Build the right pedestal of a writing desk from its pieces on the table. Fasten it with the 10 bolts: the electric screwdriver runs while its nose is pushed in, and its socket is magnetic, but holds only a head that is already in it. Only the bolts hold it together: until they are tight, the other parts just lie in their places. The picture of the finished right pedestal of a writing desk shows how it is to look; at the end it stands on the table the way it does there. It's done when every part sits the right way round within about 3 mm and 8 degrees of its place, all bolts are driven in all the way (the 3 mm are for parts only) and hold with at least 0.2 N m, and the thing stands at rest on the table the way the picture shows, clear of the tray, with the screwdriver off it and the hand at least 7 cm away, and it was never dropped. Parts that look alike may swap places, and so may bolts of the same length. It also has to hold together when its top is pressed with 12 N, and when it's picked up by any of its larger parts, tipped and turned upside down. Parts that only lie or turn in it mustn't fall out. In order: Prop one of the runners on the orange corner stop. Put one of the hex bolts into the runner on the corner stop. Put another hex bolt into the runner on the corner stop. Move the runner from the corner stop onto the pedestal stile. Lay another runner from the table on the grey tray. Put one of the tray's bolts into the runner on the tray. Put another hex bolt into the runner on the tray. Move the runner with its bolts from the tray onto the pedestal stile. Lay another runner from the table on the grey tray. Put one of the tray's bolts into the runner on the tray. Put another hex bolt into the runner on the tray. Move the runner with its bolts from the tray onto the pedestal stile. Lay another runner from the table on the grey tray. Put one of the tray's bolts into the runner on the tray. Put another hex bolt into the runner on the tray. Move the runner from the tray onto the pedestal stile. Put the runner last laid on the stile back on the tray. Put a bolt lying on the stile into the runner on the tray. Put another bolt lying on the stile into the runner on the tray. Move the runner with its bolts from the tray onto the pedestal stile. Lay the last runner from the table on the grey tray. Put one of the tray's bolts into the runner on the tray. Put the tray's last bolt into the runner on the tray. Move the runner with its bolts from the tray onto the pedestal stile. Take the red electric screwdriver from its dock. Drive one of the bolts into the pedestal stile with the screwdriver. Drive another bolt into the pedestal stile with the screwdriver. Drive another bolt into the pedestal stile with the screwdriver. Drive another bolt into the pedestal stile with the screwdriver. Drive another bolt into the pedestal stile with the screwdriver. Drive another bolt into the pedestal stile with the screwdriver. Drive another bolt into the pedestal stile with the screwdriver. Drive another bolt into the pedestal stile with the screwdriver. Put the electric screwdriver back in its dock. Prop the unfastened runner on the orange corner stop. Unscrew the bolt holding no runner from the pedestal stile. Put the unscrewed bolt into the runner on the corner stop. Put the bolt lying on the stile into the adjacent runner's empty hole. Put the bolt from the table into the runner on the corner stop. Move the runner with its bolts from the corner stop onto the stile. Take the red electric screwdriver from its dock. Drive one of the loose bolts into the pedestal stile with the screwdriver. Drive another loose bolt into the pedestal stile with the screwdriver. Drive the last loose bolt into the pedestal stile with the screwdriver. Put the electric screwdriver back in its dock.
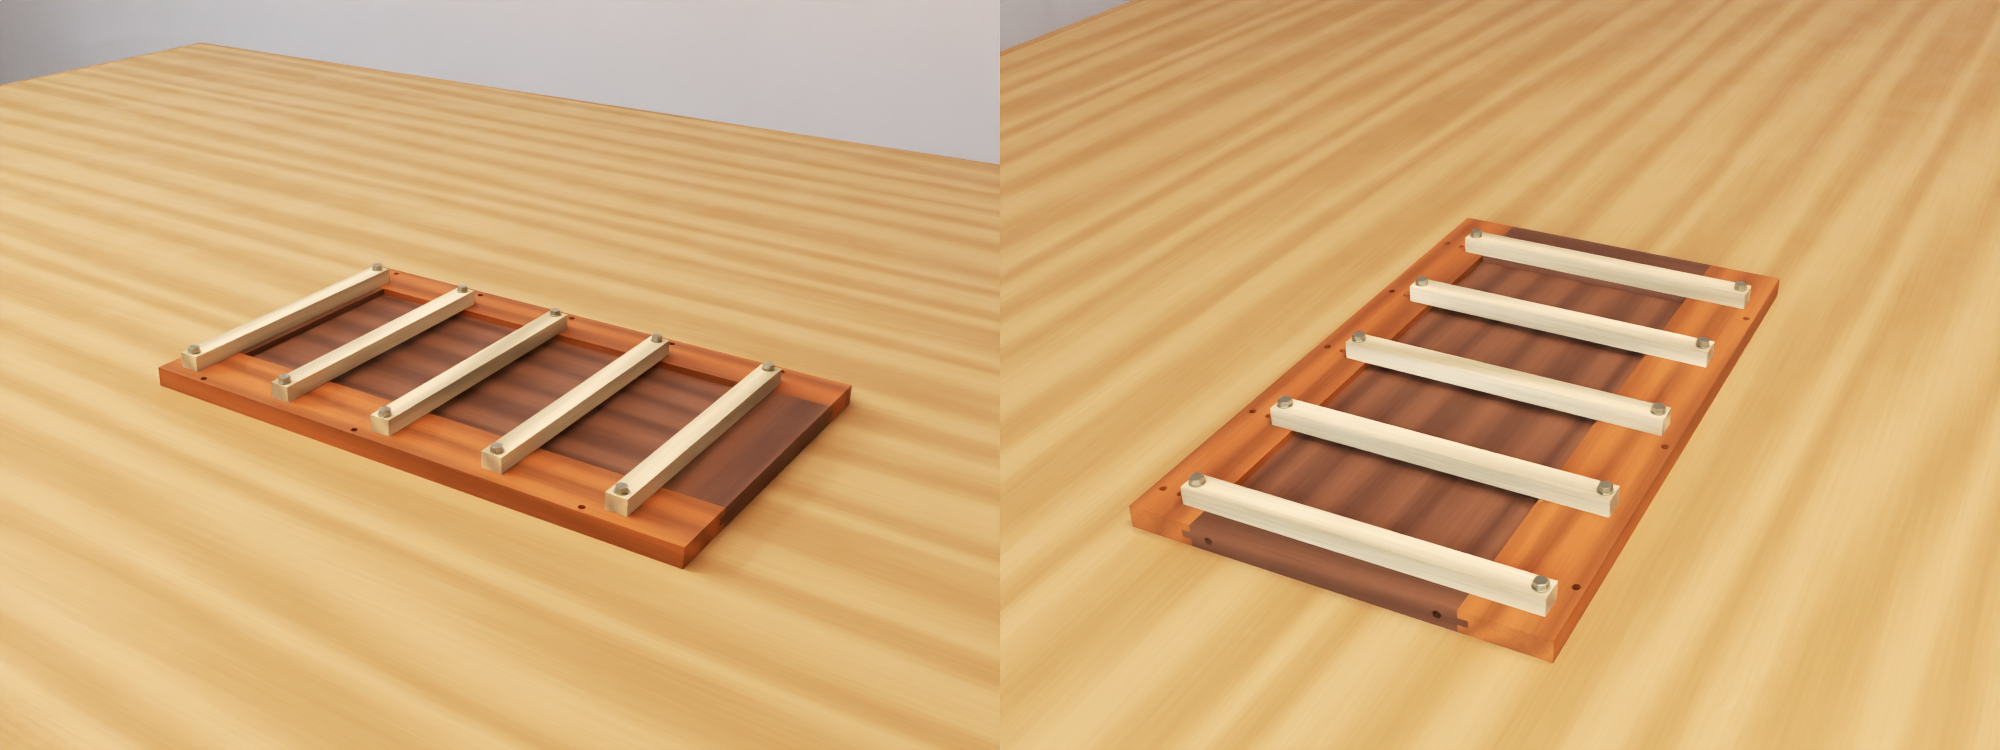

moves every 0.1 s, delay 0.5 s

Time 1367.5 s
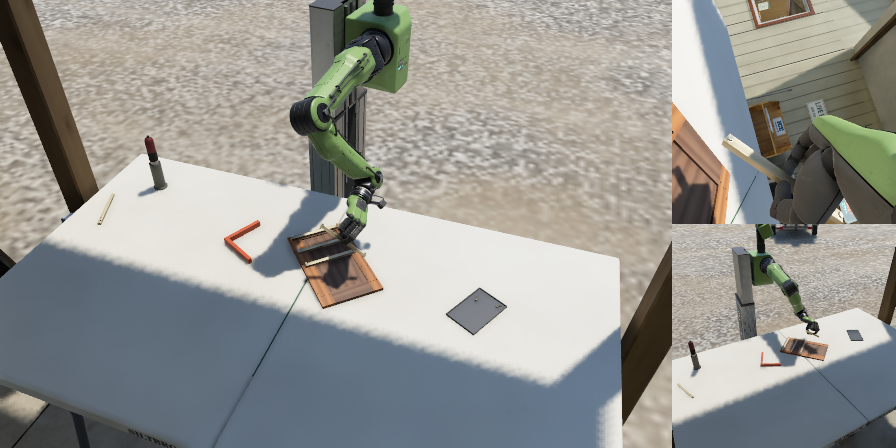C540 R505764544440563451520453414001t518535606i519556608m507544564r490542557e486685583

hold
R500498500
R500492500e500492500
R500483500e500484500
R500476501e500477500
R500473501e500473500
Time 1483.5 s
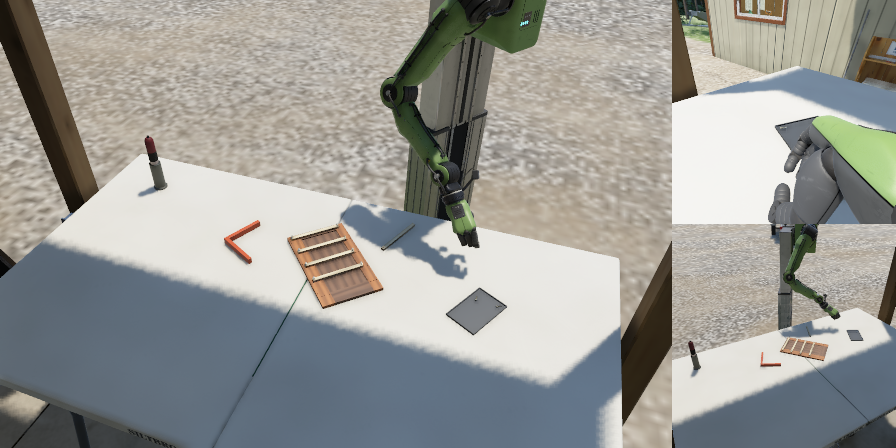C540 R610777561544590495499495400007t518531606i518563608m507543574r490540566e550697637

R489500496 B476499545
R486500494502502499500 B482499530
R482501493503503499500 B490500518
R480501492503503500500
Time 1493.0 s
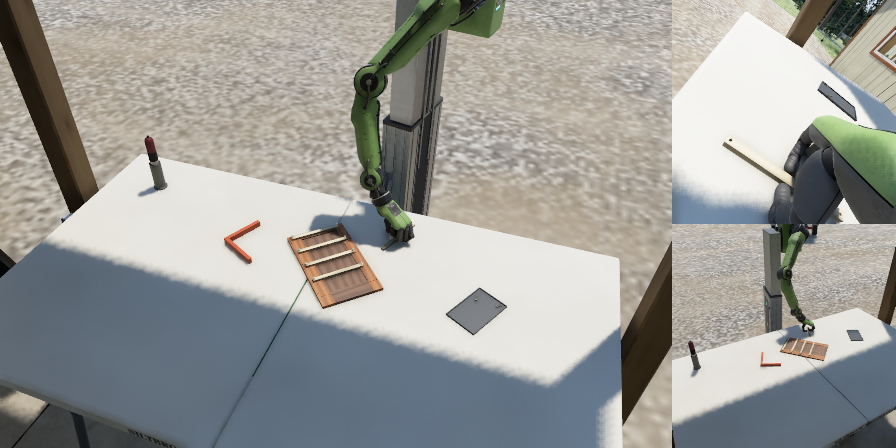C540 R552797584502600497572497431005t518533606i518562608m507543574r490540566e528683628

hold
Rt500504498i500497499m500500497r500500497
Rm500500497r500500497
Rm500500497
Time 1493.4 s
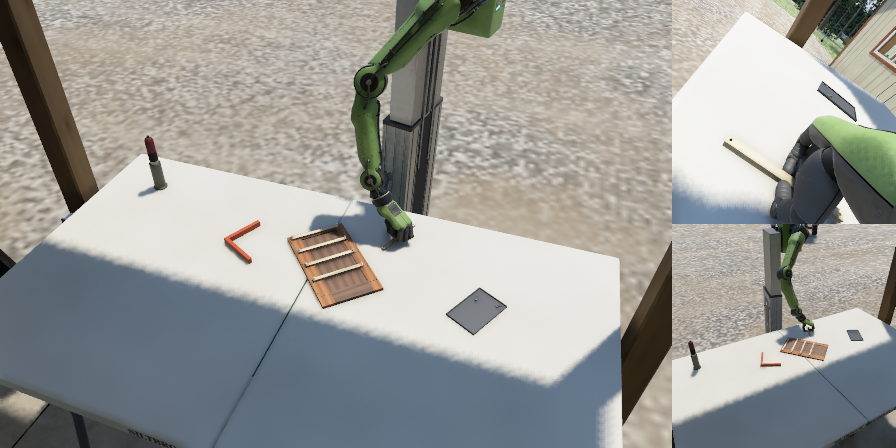C540 R552797584502600497572497431001t518535607i518558608m507543574r490540566e528683628

Rt501503499i501497499m500500497r500500497
Rm500500497
R500495500m500500497r500501498
R500488500502499500500r500501498
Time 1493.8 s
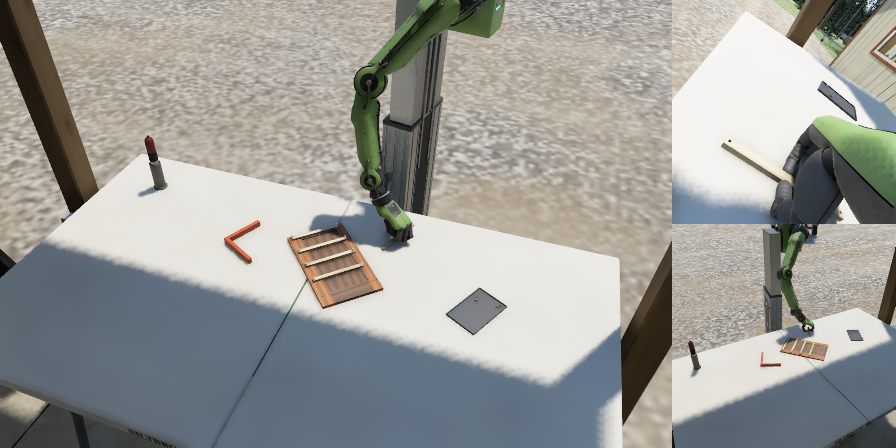C540 R552797584502600497572497431000t517535605i519557607m507543570r490540562e528683629

R500485500502499500500m500501498
R500485500502499500500i500497499r500501499
R500490500502499500500
Rt500504499
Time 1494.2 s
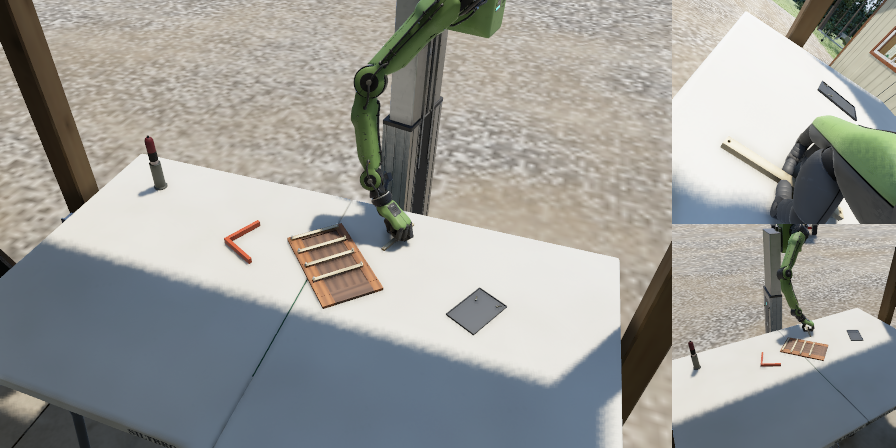C540 R552796584502600498572497431000t518535606i519557607m507543566r490541559e528682628

Ri500496499
hold
Ri501496498
hold
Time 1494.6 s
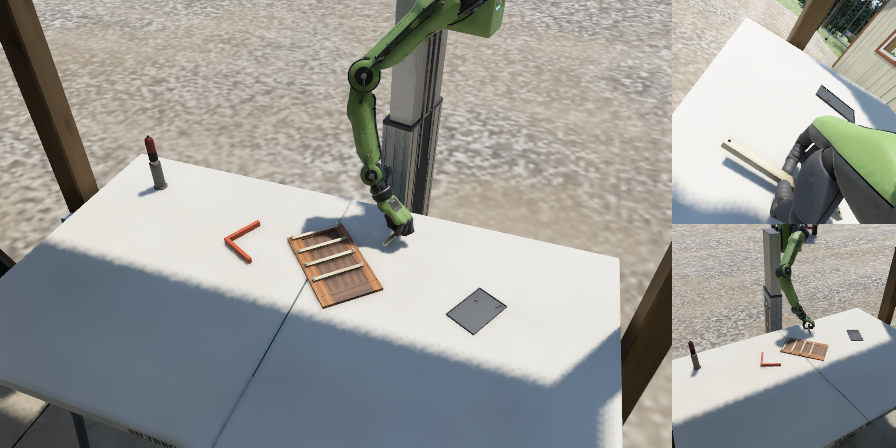C540 R552791584502600501573499432001t518535606i519557608m507544565r490542557e523676626

R500500500
hold
hold
hold
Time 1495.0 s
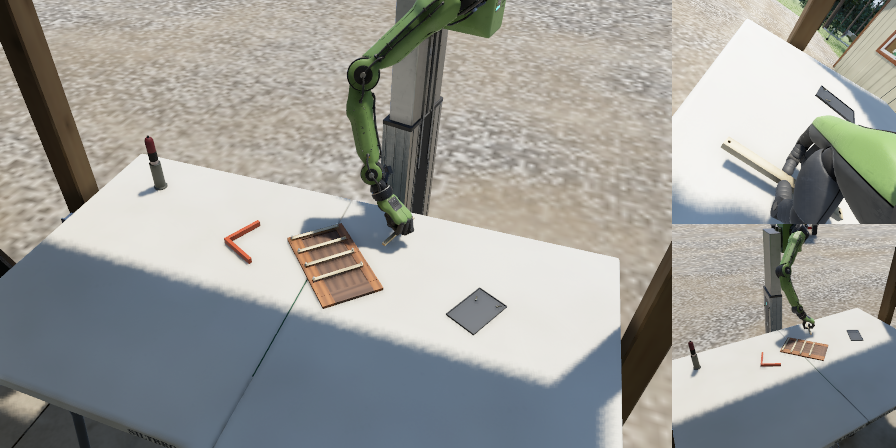C540 R552791584502600501573499432001t517535606i518557608m507544564r490542557e523676626

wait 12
Rt501504499
hold
hold
hold
hold
hold
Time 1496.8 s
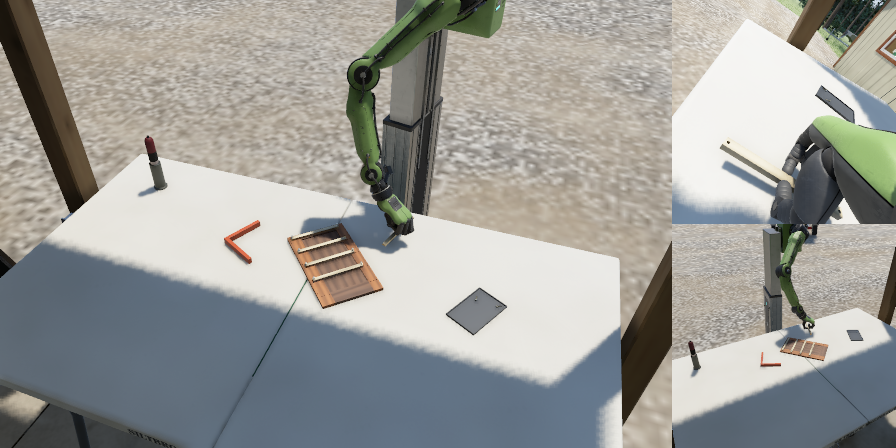C540 R552791584502600501573499432001t517535606i519557608m507544564r490542557e523676626

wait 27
R501499499
R505495494499498499500
R510492488
R519493479498499498500
R526496473497501498500
R532497468496503498500
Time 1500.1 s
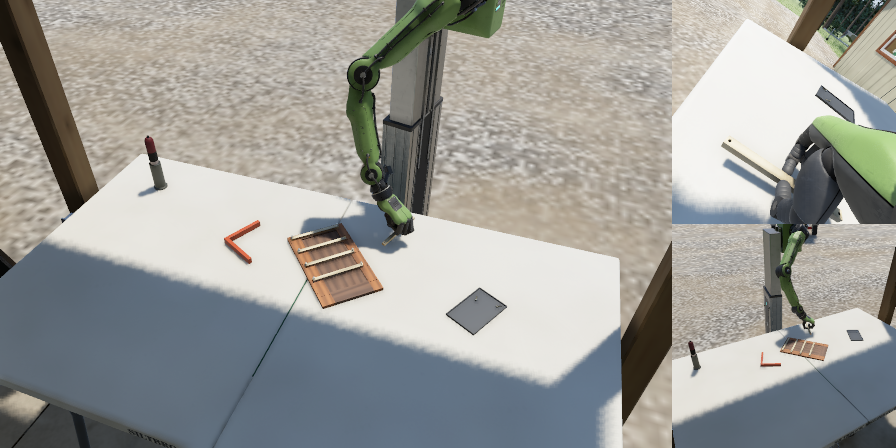C540 R552791584502600501573499432001t518535607i519557608m507544564r490542557e523676626

R534496466496504499500
R536496465496506499500
R537496465496506499500
R538494465496507498500
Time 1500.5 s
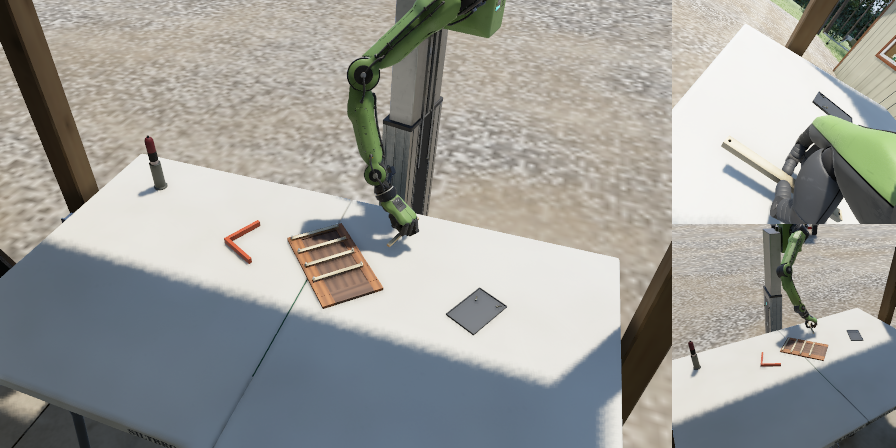C540 R558788577504600498574496433001t518535607i519557608m507544564r490542557e524676622

R537492465496507498500
R537490465496507498500
R537488466497508498500
R537486467497508498500
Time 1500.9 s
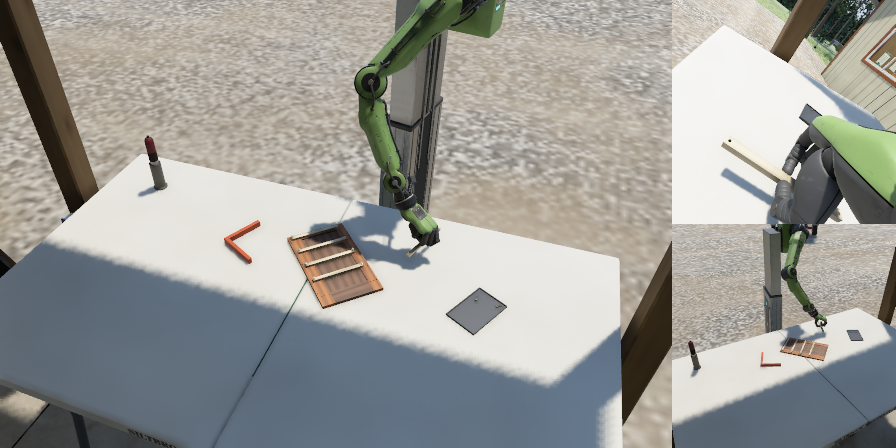C540 R573786563506600492569491429001t518535607i519557608m507544564r490542557e531681616

R536485468497508498500
R535484468497508497500
R534482468498508497500
R533480467498509497500
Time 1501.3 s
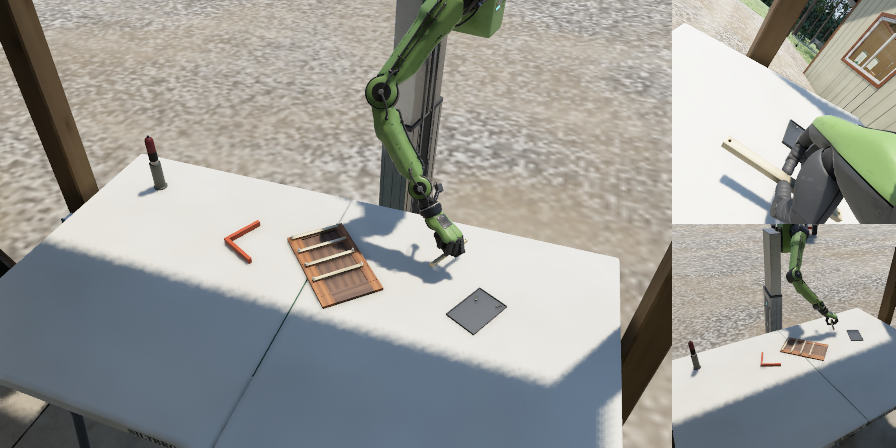C540 R589782547508599487561485422001t518535607i519557608m507544564r490542557e539686611

R533478467498509497500
R534476469498509497500
R533475471499509496500
R529475474499508496500
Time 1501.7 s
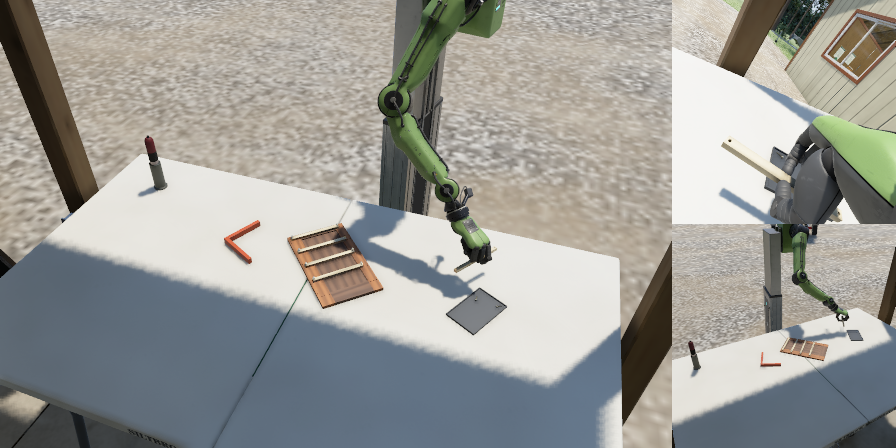C540 R605775533510598482550480416001t518535607i519557608m507544564r490542557e548690605

R523476478499507497500
R517482484500506498500
R511488489500504498500
R505494494
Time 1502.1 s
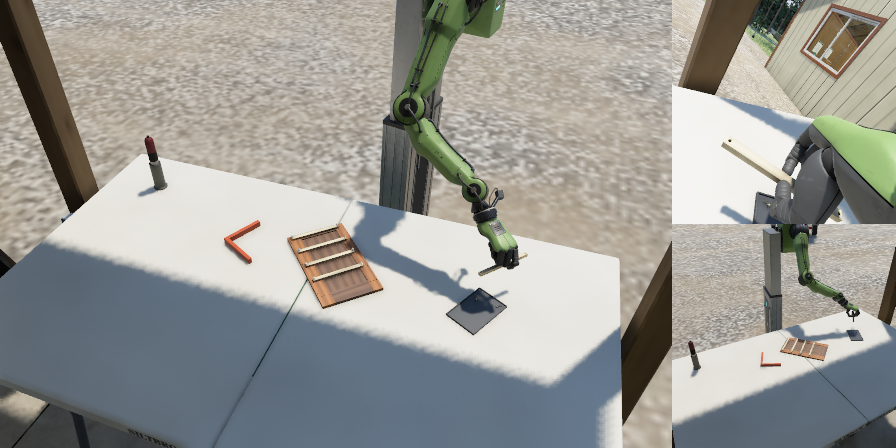C540 R619766520511597478537476411001t518535607i519557608m507544564r490542557e560692599

R502497498
R500499500
hold
hold
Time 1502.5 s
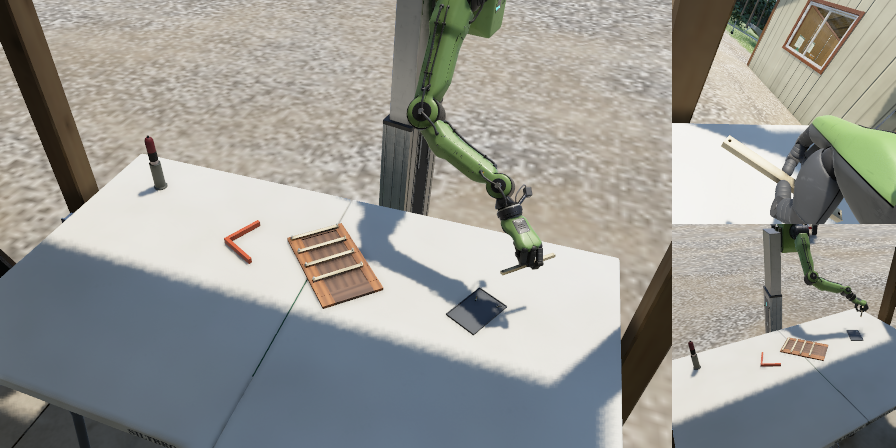C540 R629757511513596477527474407001t518535607i519557608m507544564r490542557e567692595

R500501500
R500505500e500506500
R500513500e500514500
R500521500e499521500
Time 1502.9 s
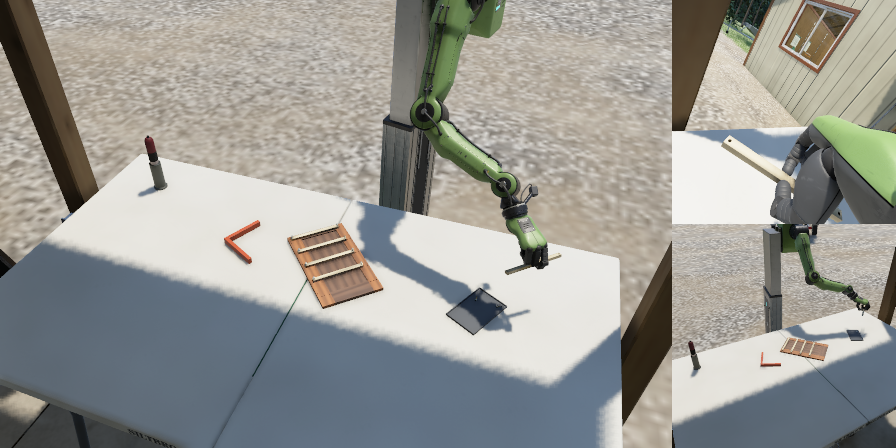C540 R630756510514596476526473407001t518535607i519557608m507544564r490542557e567692595

R500526500e499527500
R500529501e499530500
R501529501e498533500
R501528500e497534499
R500524500e495532498
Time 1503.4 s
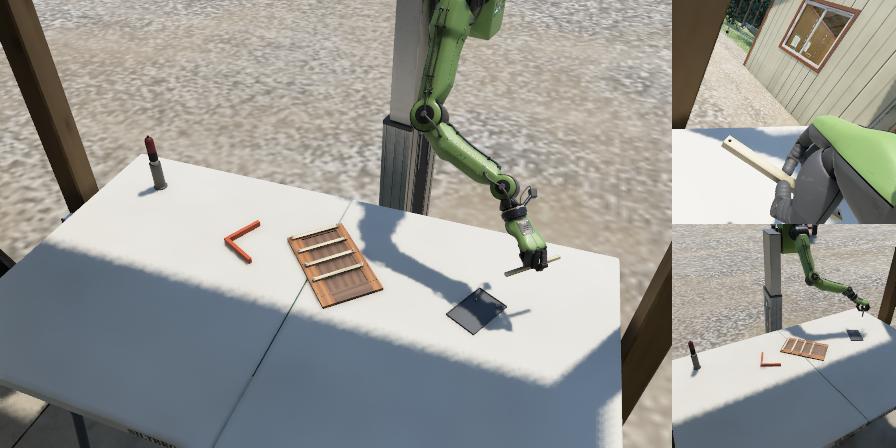C540 R629760510514596476526473407001t518535607i519557608m507544564r490542557e567697595

R500518500e493527498
R500510500e494520498
hold
R500500500
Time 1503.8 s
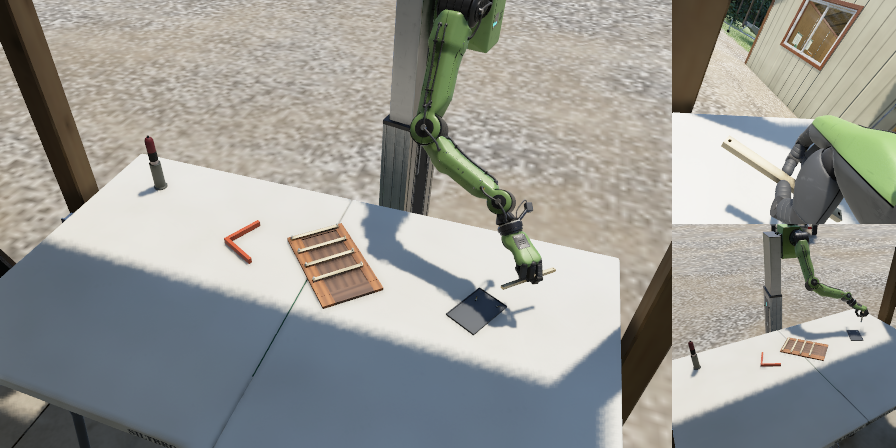C540 R630773511514596477527474407001t518535607i519557608m507544564r490542557e569708595

hold
hold
hold
hold
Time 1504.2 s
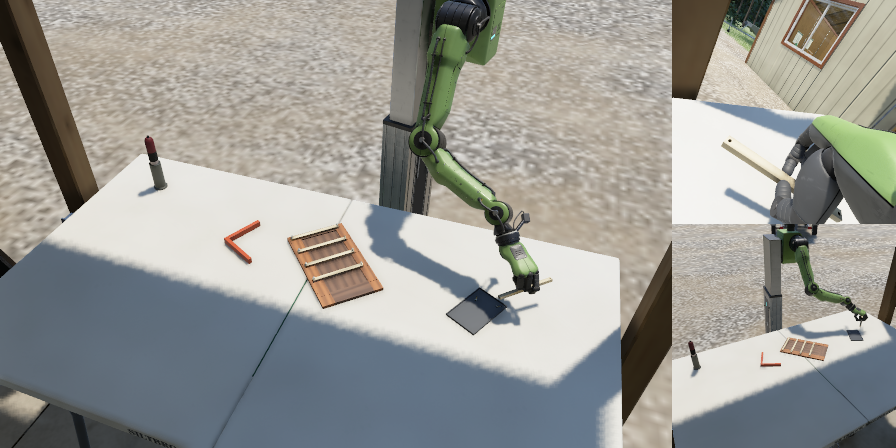C540 R630780510514596476526473407001t518535607i519557608m507544564r490542557e567716595

R498500500 B506500495
R491500499500502500500 B518500483
R480501496501504500500 B534499467
R471502494501505501500 B546498454
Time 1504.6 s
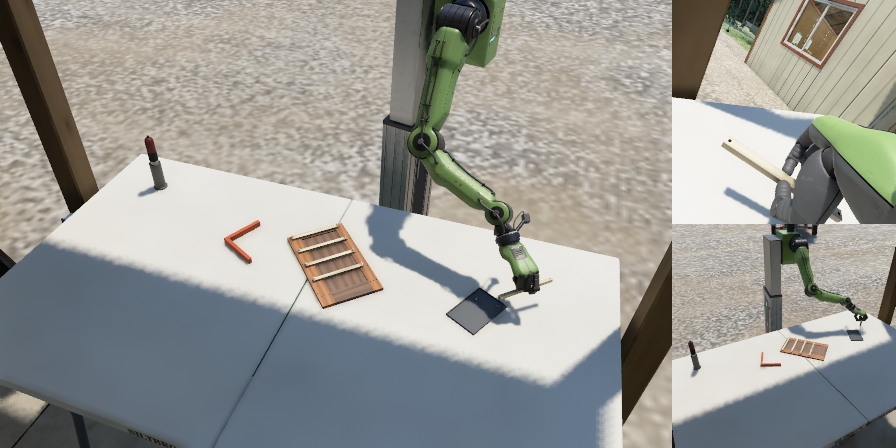C540 R630779510514596476526473407001t518535607i519557608m507544564r490542557e567715595

R469502496501505501500 B553497448
R476501499 B554497448
R488500501500502500500 B548498454
R503499500500500500500 B538498465
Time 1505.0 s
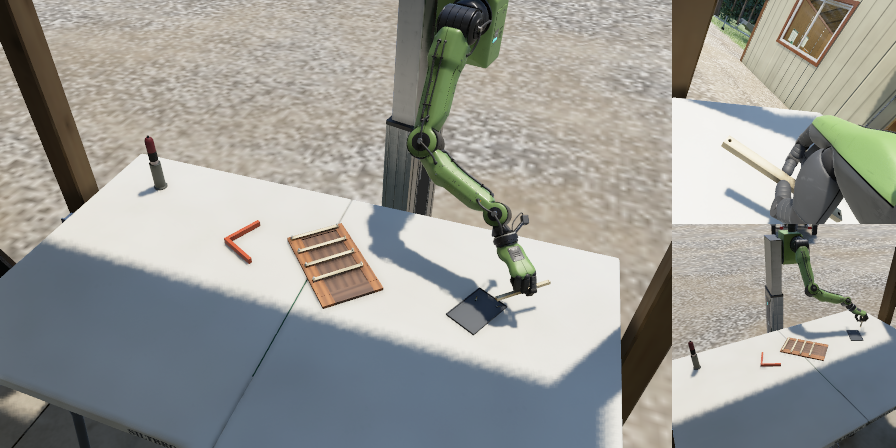C540 R623779505512596475519473405001t518535607i519557608m507544564r490542557e566714592

R517499498499497500500 B523499478
R526499498499496500500 B508499490
R524498499499496500500 B500499486
R507498501499499500500 B499499473
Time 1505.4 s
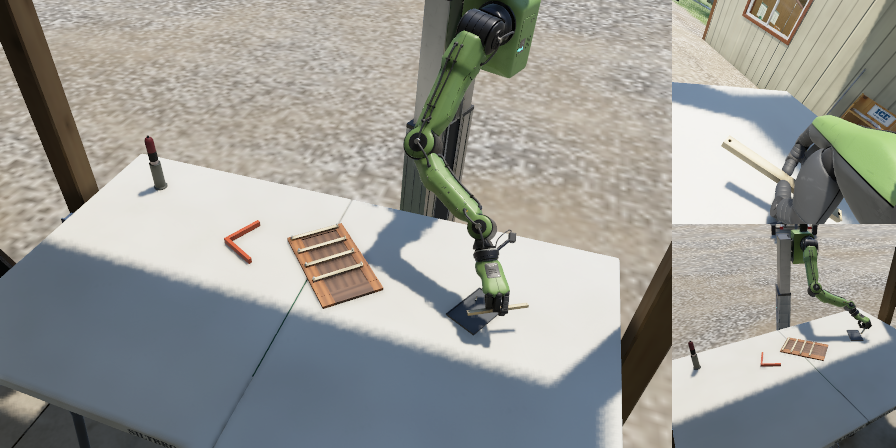C540 R604780490507597475500475403001t518535607i519557608m507544564r490542557e564710585

R487499502500502500500 B499499464
R483501501 B500499471
R500501499 B500499486
R521500497500497500500
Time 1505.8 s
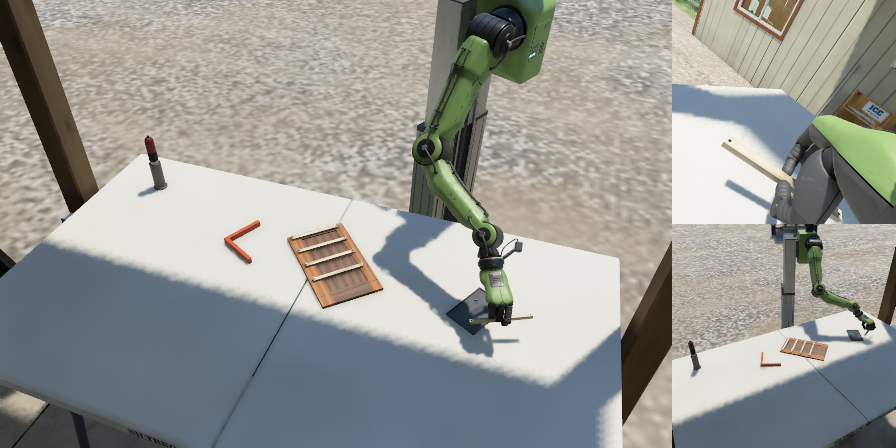C540 R607780485506596474499474403001t518535607i519557608m507544564r490542557e569714583

R529499495499496500500
R521499496499497500500
R509500499
R502500500
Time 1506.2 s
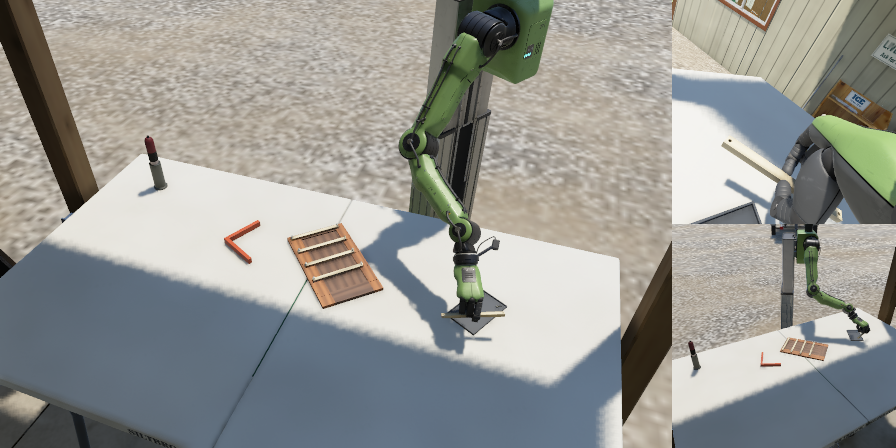C540 R589780488504596474490474404001t518535607i519557608m507544564r490542557e561713588

R500500501500500500500
hold
Rt501503498
hold
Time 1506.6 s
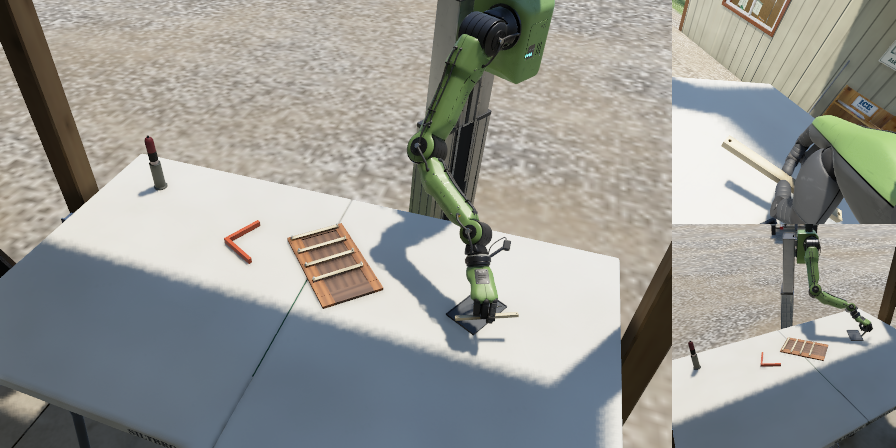C540 R598779486505596473494473404001t518535607i519557608m507544564r490542557e567715587

B500500500
R499501501
R497507505502501501500
R494513510505503503500
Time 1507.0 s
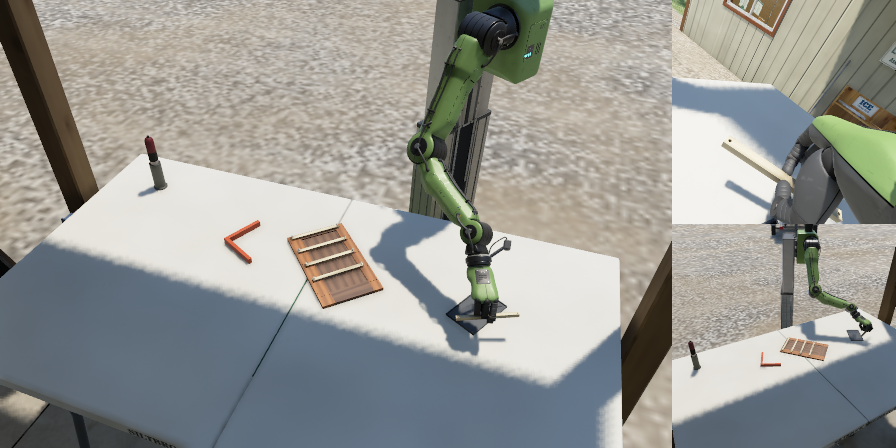C540 R598779487505596473494473404001t518535607i519557608m507544564r490542557e567715587

R492520516508505504500
R490523520509505504500
R491520517508505504500
R494513511506504503500
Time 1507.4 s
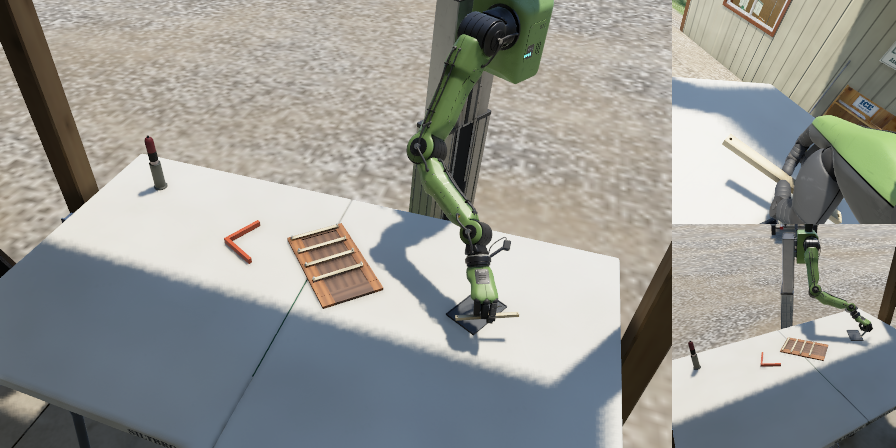C540 R597781488505597474494475403001t518535606i519556608m507544564r490542557e567716587

R498506505
hold
hold
hold
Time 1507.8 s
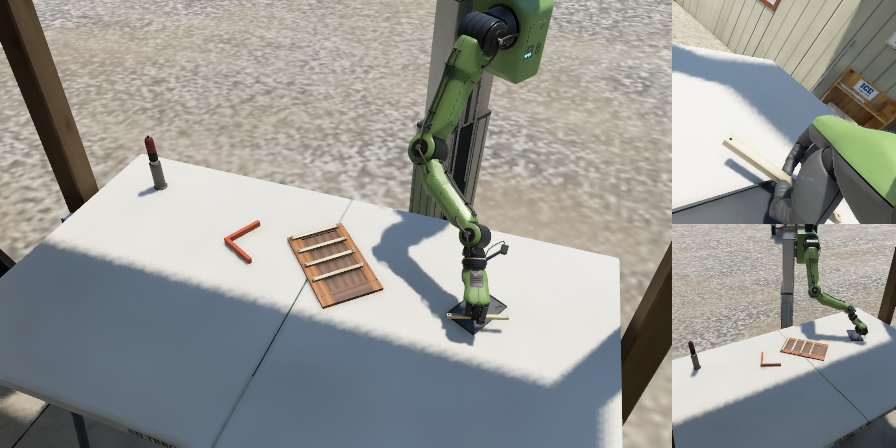C540 R593789495498599485489485402001t518535606i519556608m507544564r490542557e568717589

hold
hold
hold
hold
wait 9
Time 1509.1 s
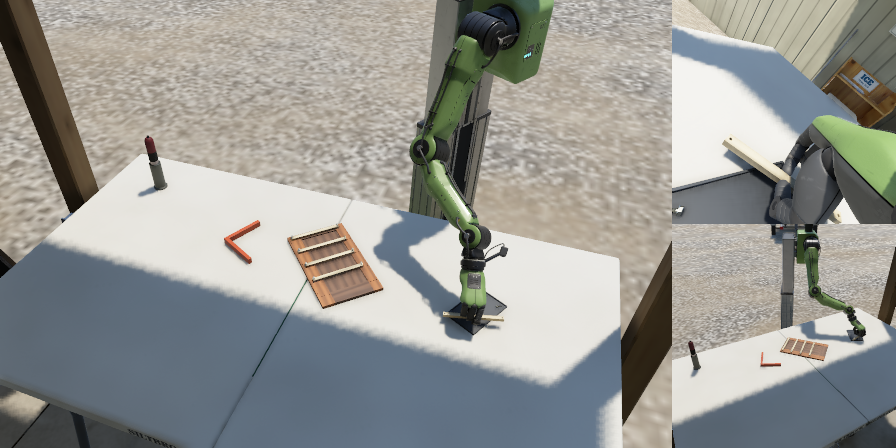C540 R592791497496599488487488402001t518535606i519556608m507544564r490542557e569718589

hold
R500500500500499500500
R500501500499498501500
R500501500499497501500
R500500500499497501500
R500501499500497501500
R500503499500498501500
R500505499
R500505499
R500504500
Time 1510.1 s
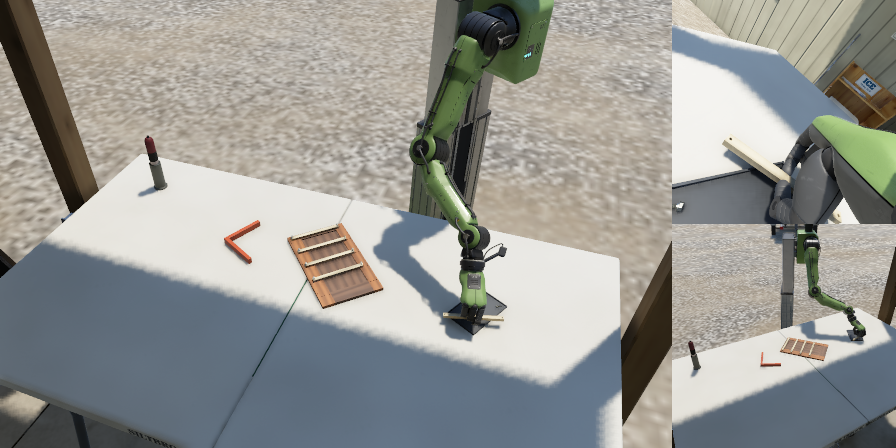C540 R592792496495599487491487401001t518535606i519556608m507544564r490542557e569718590

hold
hold
R500500500
hold
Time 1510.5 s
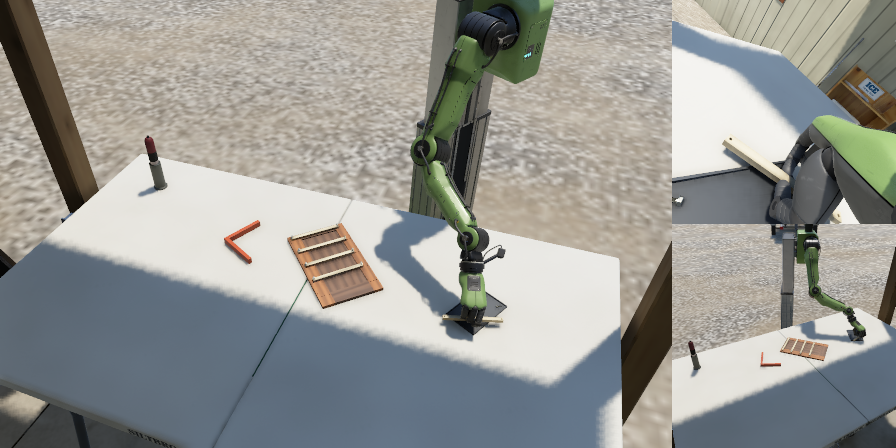C540 R592793496495599487493487401001t518535606i519556608m507544564r490542557e570718589

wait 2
R500500500
R500501499
Rt500503499
R501501500
R500501500
R500501500
R500501500500500500500
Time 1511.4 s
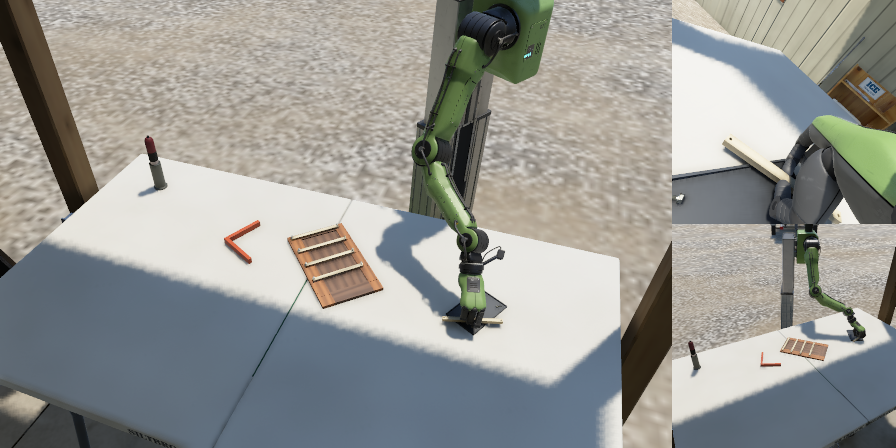C540 R592794496495599487493487401001t518535606i519556608m507544564r490542557e571718589

R501501500
R501501500
R500501501
R500501501
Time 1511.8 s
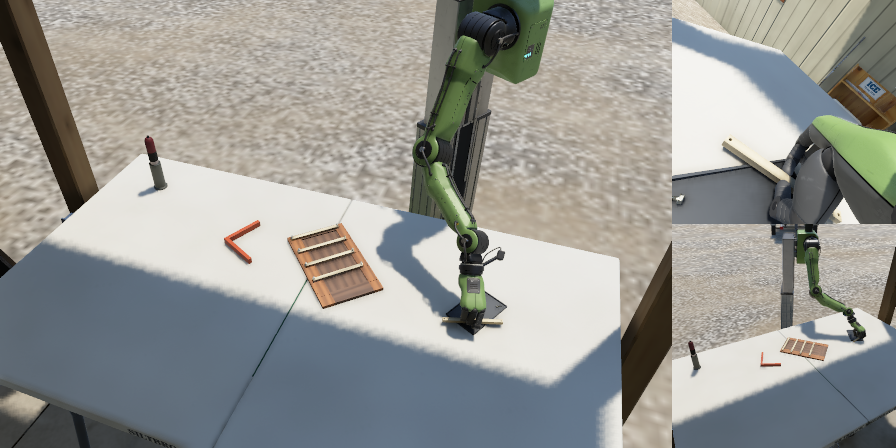C540 R592795496495599487493487401001t518535606i519556608m507544564r490542557e571718589

R500502501
R500500500
hold
hold
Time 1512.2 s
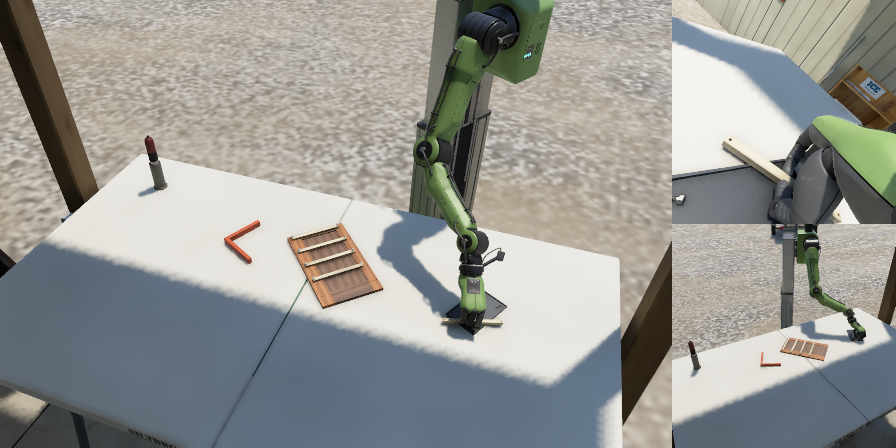C540 R592795496495599487493487401001t518535606i519556608m507544564r490542557e571718589

hold
hold
hold
hold
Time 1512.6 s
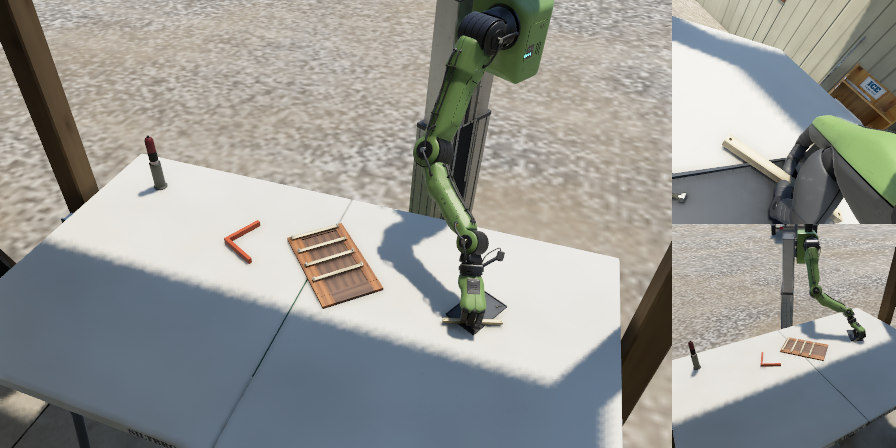C540 R592795496495599488493487401001t518535606i519556608m507544564r490542557e571718589

Rt500501499i500498499
Rt500499500i500501500
Rt500498500i500502500
Rt500497501i500503500
Rt500498500
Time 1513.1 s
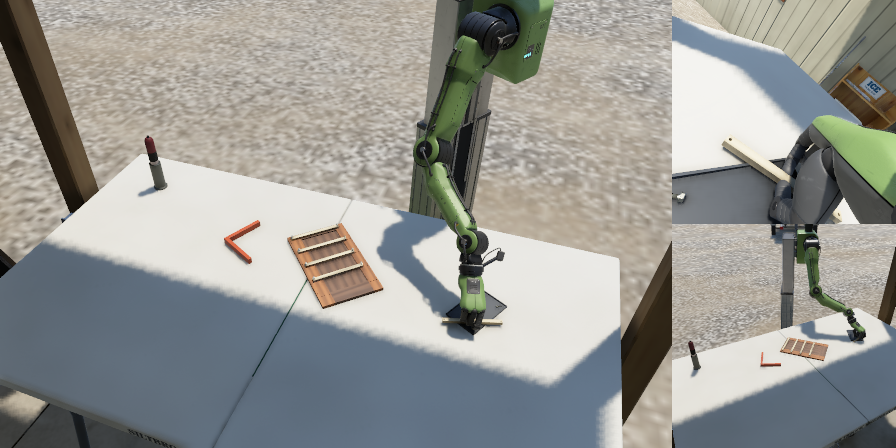C540 R592795496495599488493487401001t518535606i519556608m507544564r490542557e571718589

Ri500503500m500500502r500499501
Rt500499500i499504500m500499505r500499505
Ri499503500m500500506r500499505
Ri499502500m500500506r500499506
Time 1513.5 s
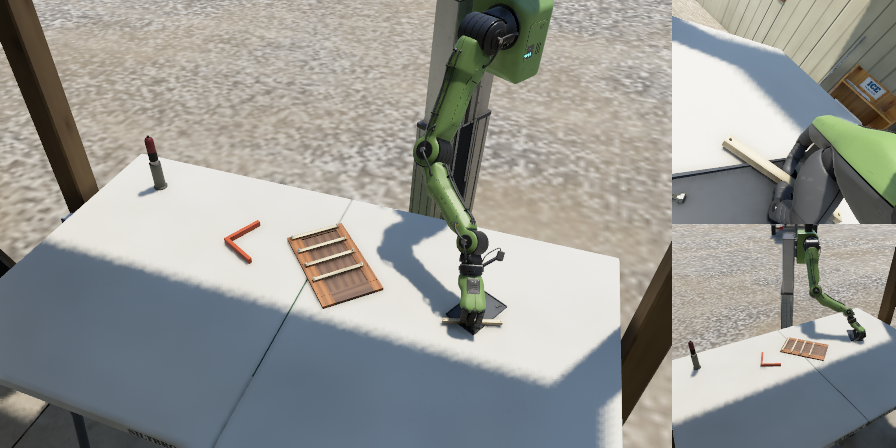C540 R592795496495599488493487401004t518532606i519559608m507544564r490542557e571718589

R500499500m499500505r500499504
R500497500
R500496501
R499493501m500500501r500500501
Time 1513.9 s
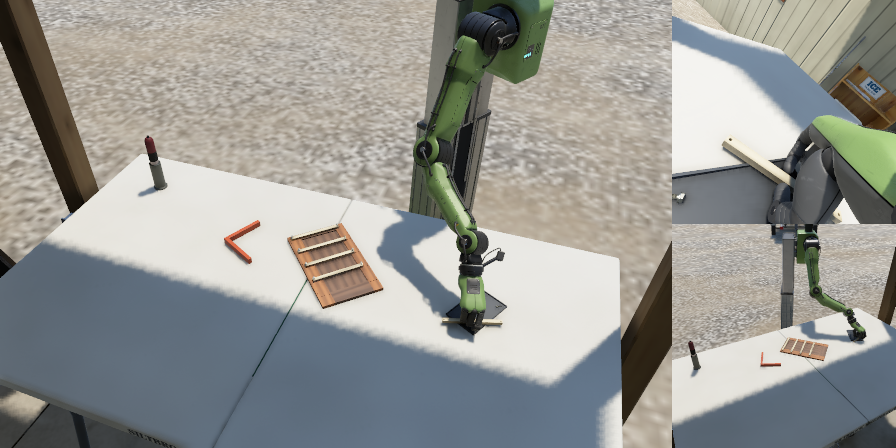C540 R592795496495599487493487401007t518531607i518563608m507544569r490541561e571718589

R499490501499500501500
R500485500
R500482500499501501500
R501485500
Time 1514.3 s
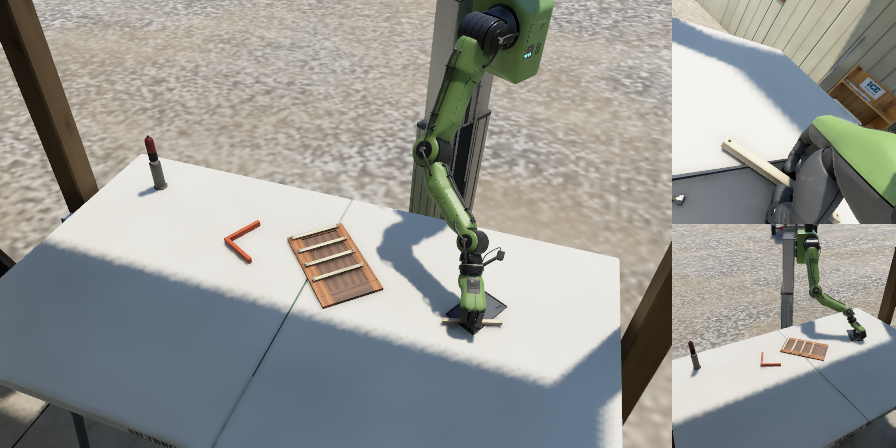C540 R592794496495599487493487401008t518531607i518564608m506543574r490540565e571718589

hold
hold
hold
hold
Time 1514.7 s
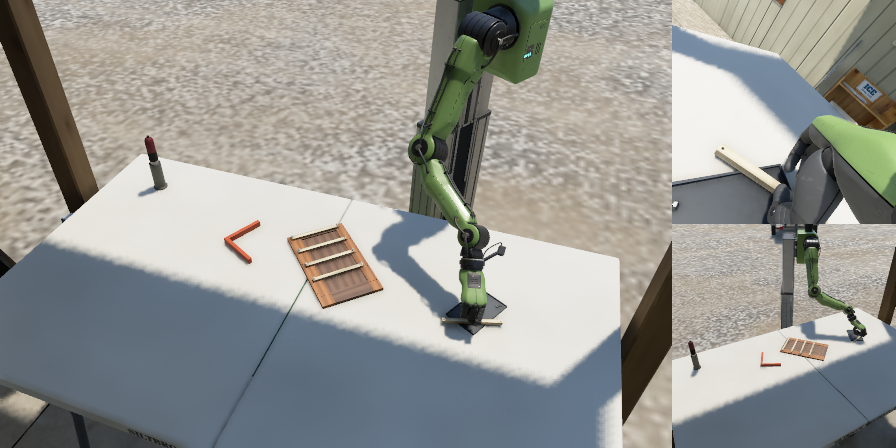C540 R592788496494599486492485401008t518531607i518564608m506543574r490540566e567717590

hold
hold
hold
hold
hold
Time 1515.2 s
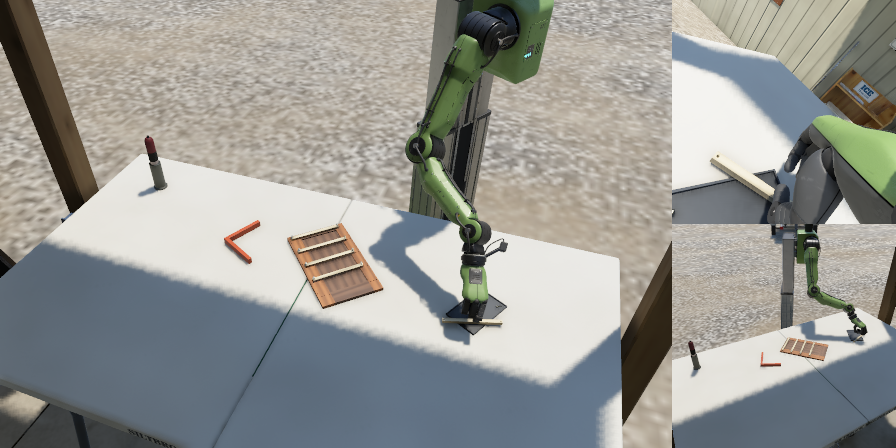C540 R592787496494599486492485401008t518531607i518564608m506543574r490540566e566716590

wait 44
R500498499
R500491497498499501500
R501485495497497501500
R502484496497497501500
R501487497498498501500
R501493498
hold
hold
hold
